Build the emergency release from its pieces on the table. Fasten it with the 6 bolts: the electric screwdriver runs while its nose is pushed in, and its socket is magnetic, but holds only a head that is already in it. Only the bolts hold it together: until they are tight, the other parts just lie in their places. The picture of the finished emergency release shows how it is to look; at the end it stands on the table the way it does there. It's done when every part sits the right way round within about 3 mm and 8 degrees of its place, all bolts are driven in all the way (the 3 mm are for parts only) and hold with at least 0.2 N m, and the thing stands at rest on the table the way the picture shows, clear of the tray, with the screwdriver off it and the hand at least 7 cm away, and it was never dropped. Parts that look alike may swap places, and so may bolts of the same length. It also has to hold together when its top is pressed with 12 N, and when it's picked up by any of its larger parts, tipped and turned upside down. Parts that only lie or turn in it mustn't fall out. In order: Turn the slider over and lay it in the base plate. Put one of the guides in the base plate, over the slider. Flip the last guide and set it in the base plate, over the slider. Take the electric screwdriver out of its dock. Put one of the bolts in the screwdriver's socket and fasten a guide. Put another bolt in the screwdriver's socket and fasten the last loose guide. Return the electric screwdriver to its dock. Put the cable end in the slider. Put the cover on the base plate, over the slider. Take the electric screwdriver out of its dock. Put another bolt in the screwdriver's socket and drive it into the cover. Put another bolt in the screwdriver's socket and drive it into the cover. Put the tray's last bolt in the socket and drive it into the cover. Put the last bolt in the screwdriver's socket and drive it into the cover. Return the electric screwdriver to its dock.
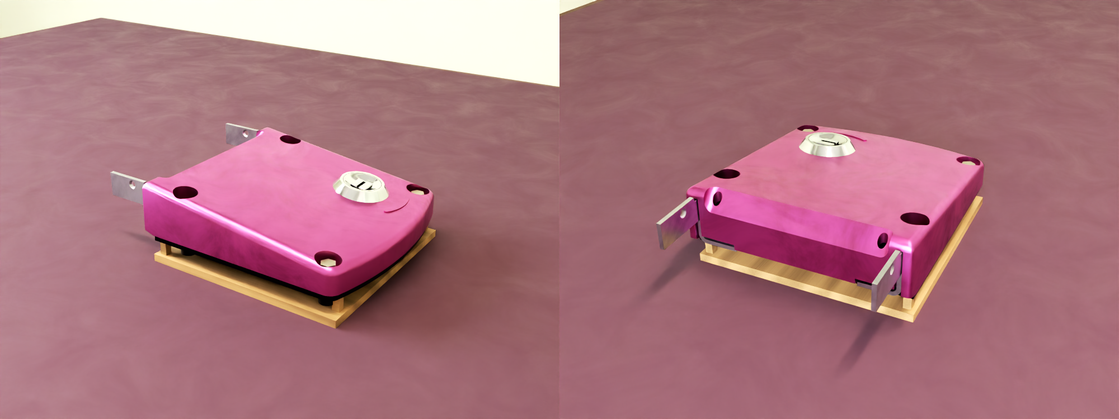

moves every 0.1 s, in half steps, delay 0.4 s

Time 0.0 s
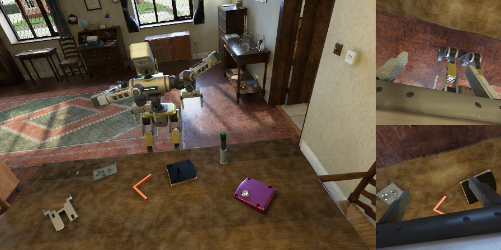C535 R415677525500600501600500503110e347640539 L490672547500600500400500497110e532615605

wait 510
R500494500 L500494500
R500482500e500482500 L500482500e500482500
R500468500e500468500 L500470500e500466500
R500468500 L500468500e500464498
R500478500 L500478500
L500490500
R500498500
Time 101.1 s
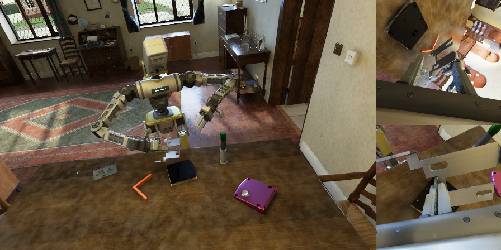C535 R448703484566562541574452454003e351668502 L497683503443554438479418447055e562655599

R507526488473484520500 L564494529531478492500
R504526489473482520500 L561494532531480491500
R505526487476480519500 L559496531530480490500
R503526486477480521500 L553496529529482492500
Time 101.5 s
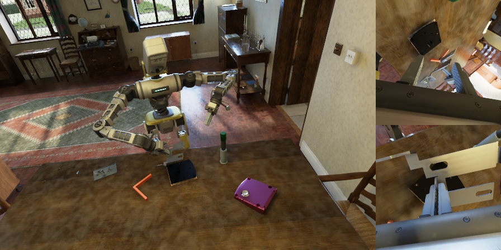C535 R449710481549581532587457476003e359664497 L512681509458573447485436424055e562649605

R502526488479480522500 L546498526526484493500
R504524489479478522500 L532498518517488494500
R505524487479478522500 L518498513510492495500
R506522485478478524500
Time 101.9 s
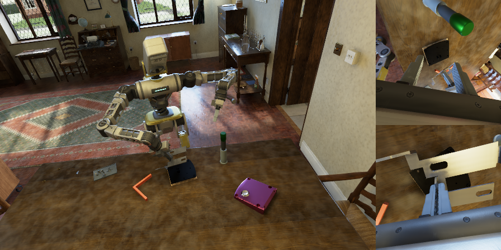C535 R450715478534591523594467494003e365662495 L523680515469585457493453412055e562647606

R505526487481480523500
R504530489485484518500 L500500500
R504534491487488512500
R503536497493494506500
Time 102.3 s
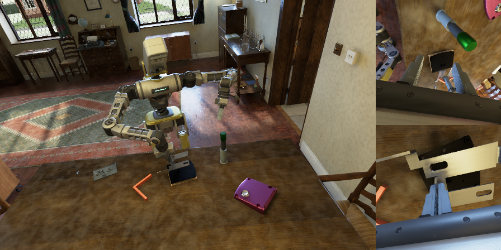C535 R451722475511599510598487516003e377660493 L529680519475591466499464407055e563647605

R504528501
R502514501500500500500
hold
R499498502
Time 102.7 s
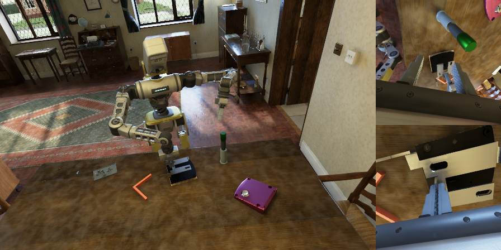C535 R452729473501600501597499526003e383660493 L529680519475591466499464407055e563647605

hold
hold
hold
hold
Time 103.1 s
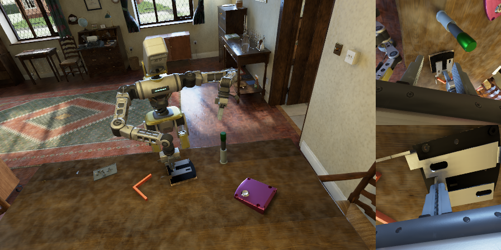C535 R452732473500600501597500526003e385662493 L529680519475591466499464407055e563647605

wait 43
R502502501
R502510501501500498500
R501520503
R497524501
R498522499
R500518500
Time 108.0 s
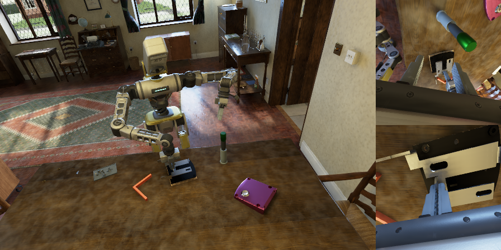C535 R452732474500600501597500526003e385662493 L529680519475591466499464407055e563647605

R499514502
R498510499
R499506497
hold
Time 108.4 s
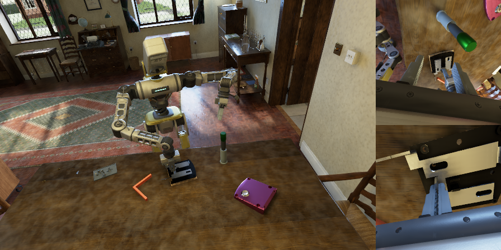C535 R452738474501600501597499526003e385665494 L529680519475591466499464407055e563647605

R500502500500500500500
hold
hold
hold
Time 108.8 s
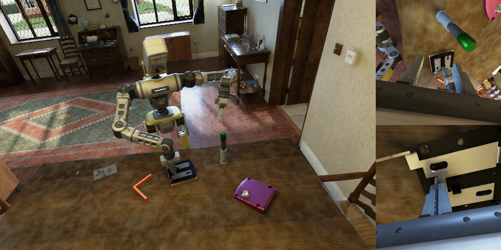C535 R452740474501600501597498526003e385666494 L529680519475591466499464407055e563647605

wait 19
R498500499
R497500501
hold
hold
R500502500
hold
hold
hold
hold
hold
hold
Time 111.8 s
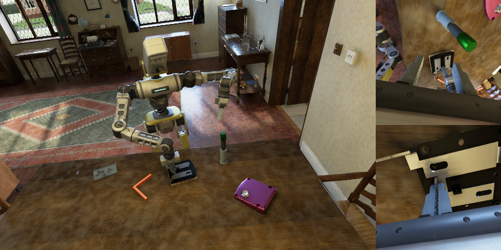C535 R452740474501600501597499526003e385666494 L529680519475591466499464407055e563647605

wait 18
R500502500500500500515
R500502500500500500513
hold
hold
hold
hold
hold
hold
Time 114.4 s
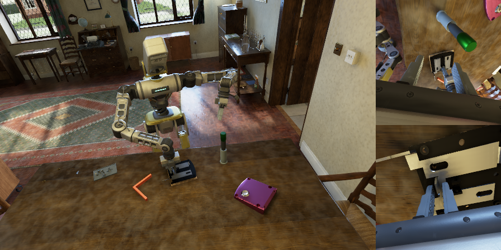C535 R452740474501600501597498526016e385666494 L529680519475591466499464407055e563647605

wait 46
R500494500
R497480501
R496462500
R491444501501504498500
R478436500501512496500
R458440503501522492500
R444446507504530489500
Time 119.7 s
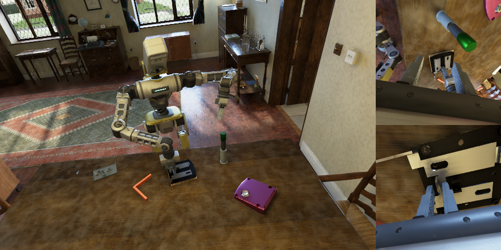C535 R451736474501600501597498526016e383664494 L529680519475591466499464407055e563647605

R440450505505532487500
R443450504504534489500
R443450504504534489500
R442450501504534489500
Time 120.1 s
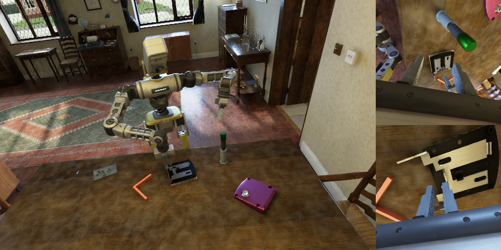C535 R443723475507600502599493511016e371658493 L529680519475591466499464407055e563647605

R440454501502534488500
R439456503502532488500e425476534
R439454503505532487500 Le500500500
R441452503505534487500
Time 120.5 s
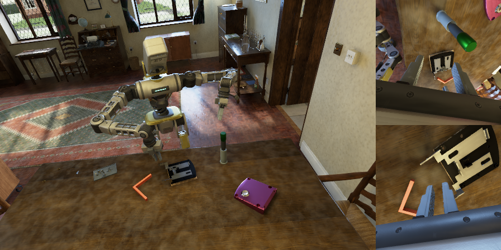C535 R431712475517599501598484486016e353655497 L529680519475591466499464407055e563647605

R444452502504534489500
R444454502504532489500
R440450501502532488500
R437448502502534488500
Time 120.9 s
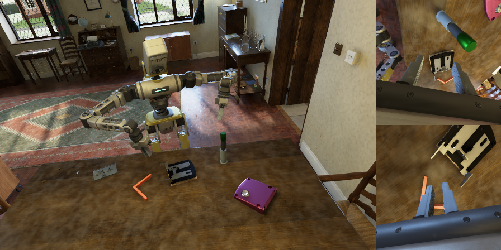C535 R419703476525597499590476465016e341651503 L529680518475591466499464407055e563648605

R439450503504534489500
R441454503504532489500
R445458503504528489500
R452464501504524491500
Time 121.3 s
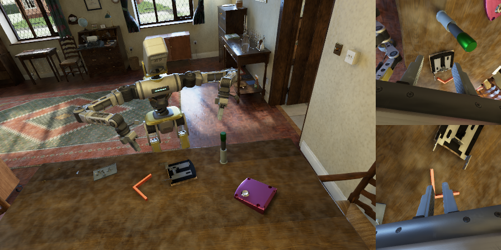C535 R405691476534594493574469440016e325646517 L529680519475591466499464407055e563647605

R465474502502518494500
R480484501501512496500
hold
R498498499
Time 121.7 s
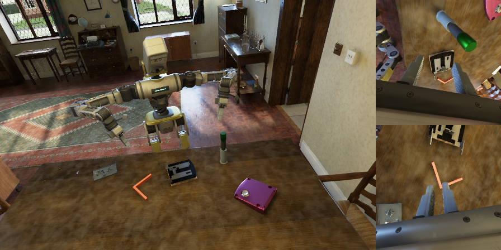C535 R393681477539591487557465425016e317644529 L529680519475591466499464407055e563647605

hold
hold
B500500502
R507502498500498500500 L504500506500498500500 B500500512
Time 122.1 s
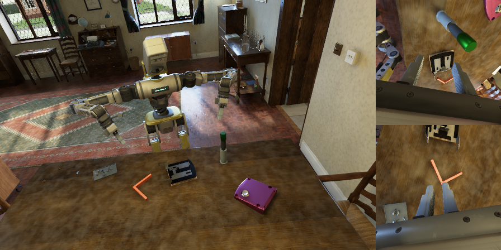C535 R391679477540591486552465422016e315643532 L529680519475591466499464407055e563647605

R524502492500494500500 L516500519500494500500 B500500528
R544500487500490500500 L527500536500490500500 B500500545
R554498486500488500500 L530500547499488502500 B500500558
R551500491500488500500 L526500548500488500500 B500500565
R540500496498490499500 L517500536500490500500 B500500567
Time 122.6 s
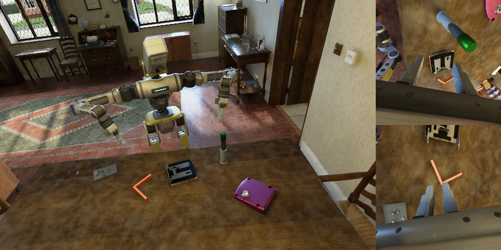C535 R394679476541590487555465424016e319644525 L531680522477591465502464407055e562646613

R522500499 L508500518 B500500563
R501500498500500500500 L500500500502500501500 B500500554
R480500497500504500500 L494500481502504501500 B500500540
R460500496500510500500 L490500461500508500500 B500500523
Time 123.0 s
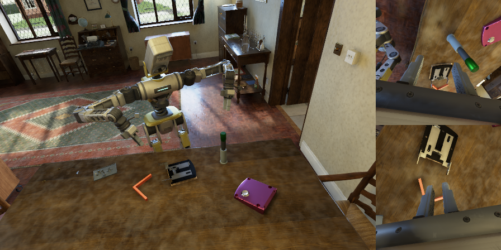C535 R422679470542591497570465438016e336644504 L545680547485591460523464410055e554641640

R446500496500514500500 L486500449500512500500 B498500507
R443500498500512500500 L485500444500514500500 B491500499
R456500499500510500500 L489500458501510498500 B480500498
R475498502 L491498479500506497500 B468500499
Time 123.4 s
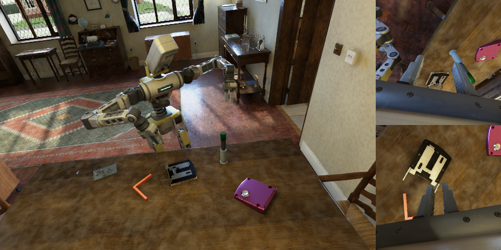C535 R443679471542591504580465451016e352644489 L552680566491591458539465415055e544640660

R489498504 L495498496498502499500 B458500499
R495498503 L497498500 B449500499
B443500499
B438500499
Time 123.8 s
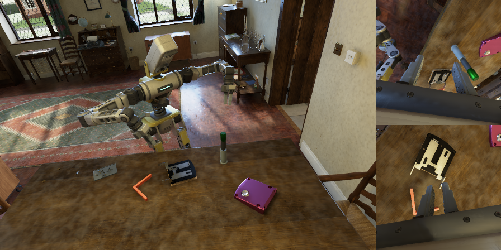C535 R430680474542591500576465445016e339644502 L546680561488591460531465412055e546647655

R499500502 L500500500 B434500498
B432500498
R497500500 B433500498
B437500499
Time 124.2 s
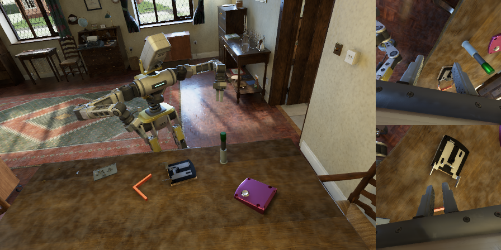C535 R417679490542591500576465445016e328644516 L534680576488591459531465412055e536647668

R501500498 B442500499
B448500499
B455500499
B464500499
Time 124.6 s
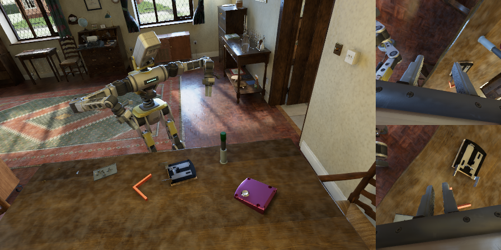C535 R399679513542591500575465444016e310644540 L516680598488591459530464412055e519647691

B475500499
R504502498 B486500500
B498500498
R496502499500502500500 L501502493502502501500 B510500490
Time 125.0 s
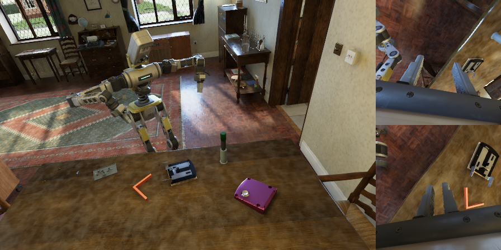C535 R384679534542591500575465444016e294644562 L501680618488591459530464412055e504647712

R483502499500506500500 L497502482502504501500 B521500479
R470502499500508500500 L491500470500508500500 B532499467
R463502501500508500500 L487500462500510500500 B541499457
R463502502500508500500 L484500461500510500500 B550498448
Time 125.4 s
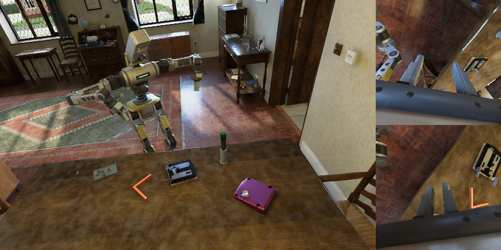C535 R381679538543591500575465444016e292644564 L498680622488591459530464411055e502647714

R466500503500508500500 L485502465500508500500 B557497441
R470500507502508501500 L487502473500506500500e504504467 B562496436
R475502507503506499500 L485500478500506500500 B565496432
R483500507501504498500 L488498485500506500500 B566496431
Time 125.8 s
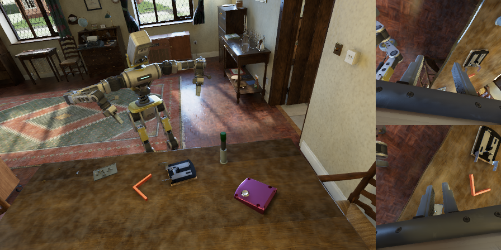C535 R369679527542590492564464432016e285643569 L499680591481591462514465408055e520651674

R489500504 L493500490 B566496432
L499500497 B563496435
R503500497 L503500503 B558496439
R508500494500498500500 L508498510498496499500 B551497446
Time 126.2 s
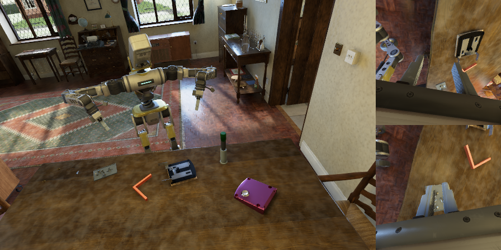C535 R354679513539591484548465420016e282643572 L495680547473591467494465407055e531652631

R514500491500496502500 L513498515498494500500 B543498455
R521500486500494502500 L521498520500492500500 B534499465
R527498480500492500500 L527500522500492500500 B523499476
R531498478500490500500 L529500524500492500500 B511500488
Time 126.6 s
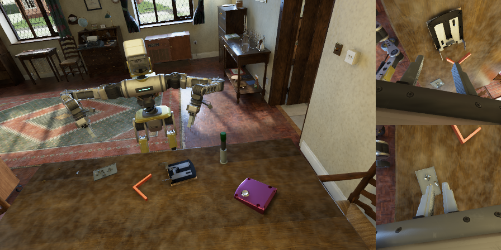C535 R337679496535590475529465411016e279642570 L482680498466591475473465410055e535652567

R533498477498490500500 L533498528500490500500
R530498481498492500500 L532498525500490500500
R522500486500494500500 L520500516
L507500507500498500500
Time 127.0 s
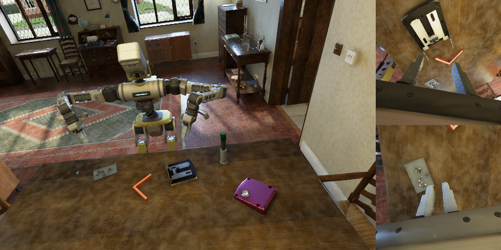C535 R333680486534591474525465410016e279643561 L478680482466591476470465411055e536650554

R502500496 L504500502
L502500502
R502500500
hold
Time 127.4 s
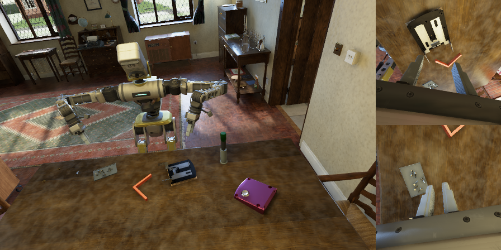C535 R339679483535591476530465411016e280644555 L483680487467591474474465410055e538647561

hold
hold
hold
hold
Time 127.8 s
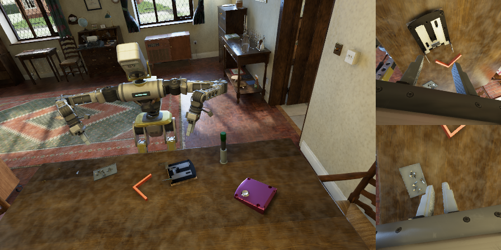C535 R339679482535591476530465411016e280644554 L483680487467591474475465410055e538647561

hold
R494502501500500500512
R481508504502500502500
R465518508504498504500
R444530514503496506500
R428538519505496509500
R417544524505496511500
R415550525505496511500
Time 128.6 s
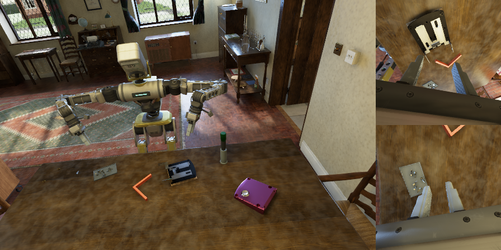C535 R336681483534591477531466411028e280644557 L483680487467591474475465410055e538647561

R413554525507496511500
R413554523507494511500
R413556523507494511500
R411558523507496511500
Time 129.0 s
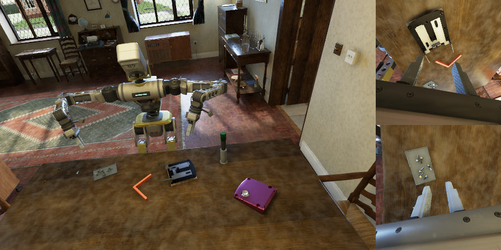C535 R320689487529594481535471411028e279643566 L483680487467591474475465410055e538647561

R409558523507496513500
R411556523505496513500
R415552525505496511500
R415550525505496511500
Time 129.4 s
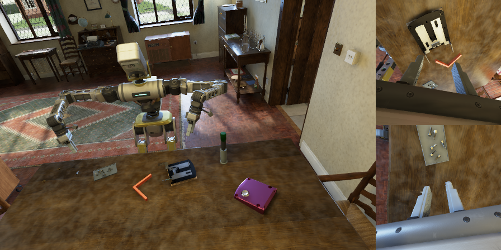C535 R304700492523596486540477411028e279642571 L483680487467591474475465410055e538647561

R414550519507496511500
R412550517507494513500
R411548521507494513500
R413548525505496511500
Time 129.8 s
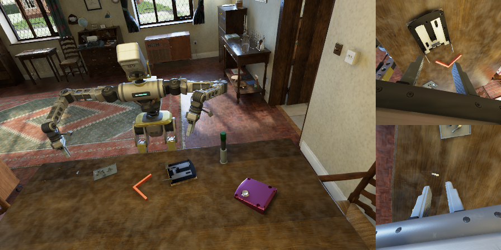C535 R285712497516598490545484412028e279641572 L483680487467591474475465410055e538647561

R417550526505496511500
R427554521505496511500
R446558513505498509500
R467556507503498506500
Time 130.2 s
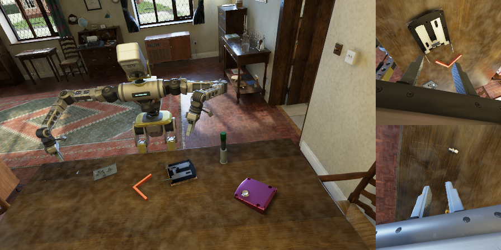C535 R263724502507600496549493413028e279643568 L483680487467591474475465410055e538647561

R486546503
R496530502
hold
R500502500
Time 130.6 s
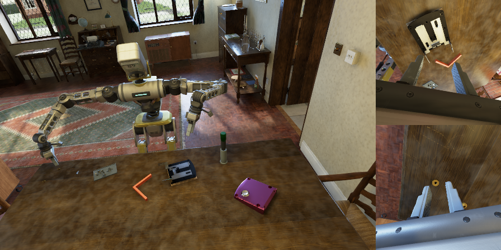C535 R249736506501600500552499414028e279648562 L483680487467591474475465410055e538647561

hold
hold
hold
hold
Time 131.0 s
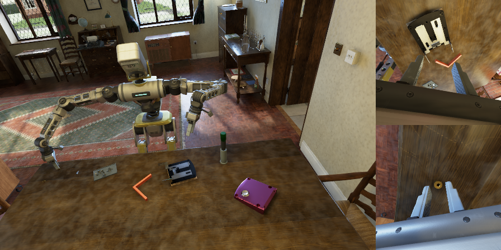C535 R248741506500600500552500415028e279649560 L483680487467591474475465410055e538647561

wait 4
R500502500
R500510500
R500520500
R500522500
R500520502
R500514502
R500508498
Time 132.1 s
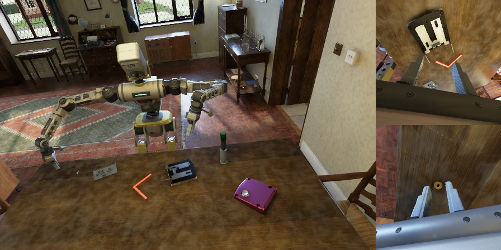C535 R248743506500600500552500415028e280650559 L483680487467591474475465410055e538647561

hold
hold
hold
hold
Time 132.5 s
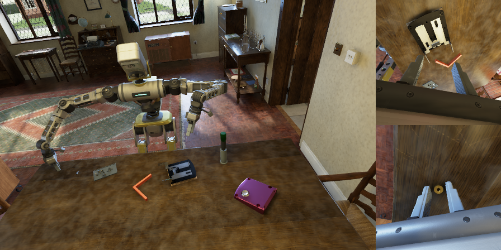C535 R248746506500600500552500415028e280652558 L483680487467591474475465410055e538647561

R500500500500500500495
hold
R500500500500500500495
hold
R500500500500500500495
hold
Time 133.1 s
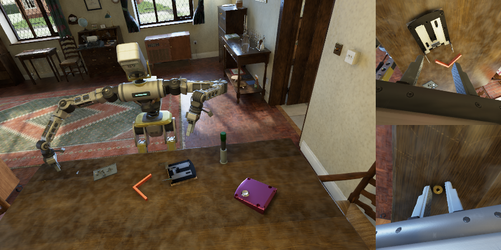C535 R248746506500600500552500415023e280652558 L483680487467591474475465410055e538647561

hold
hold
R500500500500500500495
hold
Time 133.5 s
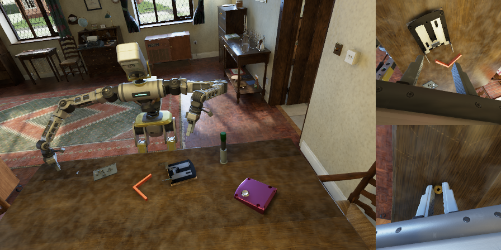C535 R248746506500600500552500415017e280652558 L483680487467591474475465410055e538647561

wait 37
R500498500500500500490
R500484502
R502468500
R514452497500498500500
R533446495500494500500
R561456492500490500500
R587472491500488500500
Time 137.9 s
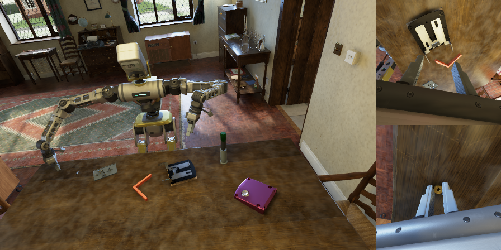C535 R248744506500600500552500415016e280650559 L483680487467591474475465410055e538647561

R600480488500486498500
R602480488500484498500
R602478488500484498500
R602478488500484500500
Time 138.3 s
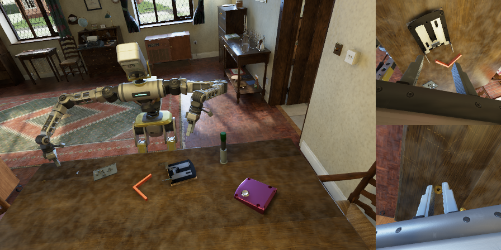C535 R255735505500600500556500417016e279646565 L483680487467591474475465410055e538647561

R596476486500486500500
R594476486500486498500
R596478488500484498500
R598480490500484500500
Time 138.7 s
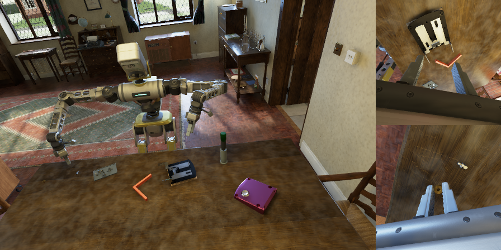C535 R280730503500600500566500425016e279643568 L483680487467591474475465410055e538647561

R600482490502484500500
R602484488502484498500
R604488489500484498500
R604488491500486500500e514524439
